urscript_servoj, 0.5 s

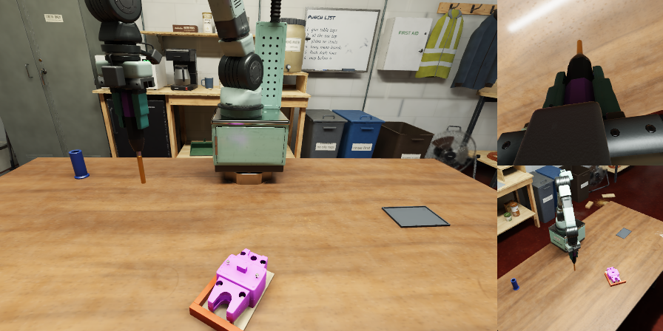R joints 37 19 1 115 -1 46 -20, 334 -274 1050, 0 0 -100, -27 -96 0, 32. Camera 877 -56 1187, -91 6 -41, 5 100 3
servoj([0.6471, 0.3343, 0.0168, 2.0106, -0.0111, 0.7977, -0.3523])
rq_move(168)

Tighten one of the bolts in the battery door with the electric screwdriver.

servoj([0.4631, 0.4159, 0.1132, 1.9169, -0.0582, 0.8153, -0.3059])
rq_move(255)
